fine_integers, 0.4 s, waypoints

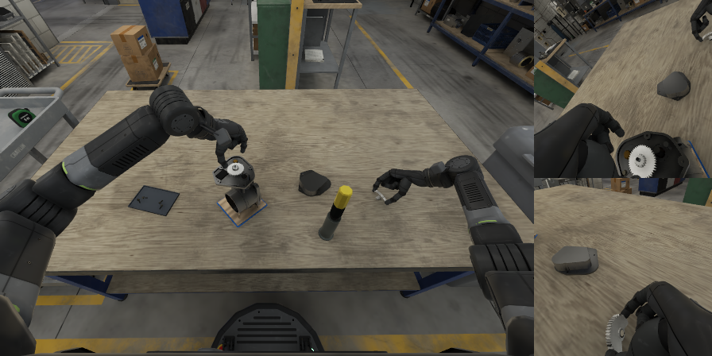R 498 -395 798, -30 50 -81, 92 36 -12, 29, tips 15 16 124, 15 75 125, 7 45 63, -10 43 56, -22 42 51. L 500 91 984, 0 -2 -100, -80 61 -1, 37, tips 15 -11 124, 15 -83 126, 6 -44 74, -10 -40 66, -22 -39 59. Base. Head 0 50. Camera 79 -1 1410, 63 0 -78, 0 -100 0
49772,-39529,79778,-14744,-20822,-3337,2929,1479,1582,12443,1476,7503,12516,668,4518,6251,-1010,4318,5589,-2180,4221,5098,49983,9065,98365,13877,-28036,284,3701,1493,-1112,12445,1499,-8252,12565,604,-4374,7398,-990,-3993,6623,-2152,-3928,5910,0,0,0,-1,8712

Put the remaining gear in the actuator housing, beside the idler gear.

49869,-39526,85903,-14849,-20766,-3356,1370,1624,3778,12036,1725,5446,12038,670,4520,6242,-1024,4344,5564,-2143,4224,5110,49972,9067,98375,13879,-28035,294,3699,1501,-1035,12448,1494,-8298,12565,606,-4375,7409,-993,-4005,6549,-2138,-3929,5920,-1,0,-2,-8,8709
